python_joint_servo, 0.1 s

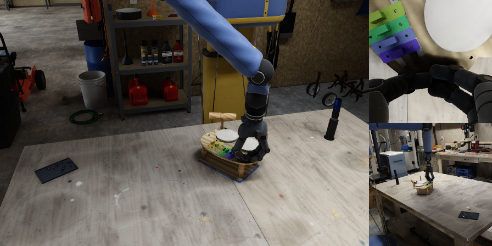R joints 83 33 -124 89 -52 -5 56, 752 -242 93, 0 0 -100, 0 100 0, 0, tips 0 -9 159, 15 8 161, -15 7 160. Torso joints 947. Base. Camera 1607 -702 793, -84 20 -50, 23 97 0
arm.servo_j([1.457, 0.579, -2.162, 1.557, -0.914, -0.093, 0.973])
arm.gripper.move(0.000)
arm.move_thumb(0.000, -0.009, 0.159)
arm.move_index(0.015, 0.008, 0.161)
arm.move_middle(-0.015, 0.007, 0.160)
torso.move(0.947)
base.move(0.000, 0.000, 0.000)

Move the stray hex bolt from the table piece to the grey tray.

arm.servo_j([1.462, 0.582, -2.160, 1.565, -0.919, -0.093, 0.977])
arm.move_thumb(0.000, -0.008, 0.158)
arm.move_index(0.015, 0.005, 0.159)
arm.move_middle(-0.015, 0.007, 0.159)
